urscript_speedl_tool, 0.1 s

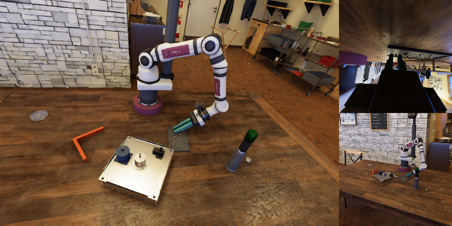R 95 553 560, -80 57 -16, 20 0 -98, 12. Camera 1329, 7 62 78, 99 -11 0

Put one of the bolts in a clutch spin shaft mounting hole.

speedl(in_tool([0.000, 0.000, 0.000, 0.00, 0.00, 0.00]), a=5)
rq_move(255)
